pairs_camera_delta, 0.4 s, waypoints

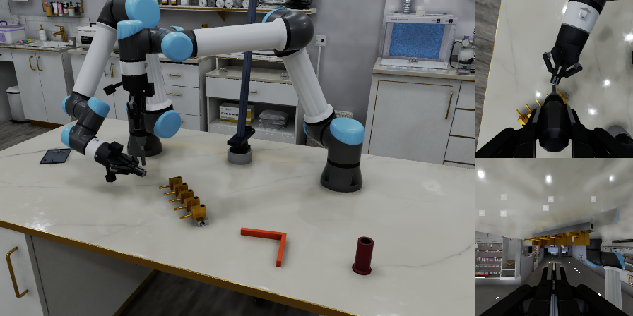R -329 43 1361, 89 43 -19, 36 -37 86, 3. L -309 -118 1282, 0 92 40, 4 -40 92, 34. Camera 674, 1 -92 -39

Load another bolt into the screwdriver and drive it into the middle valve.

R: position x=+0 y=-1 z=+0 grip=-2 | L: position x=+2 y=+12 z=+4 rotation rx=+0.0 ry=-0.6 rz=-0.3 grip=-34
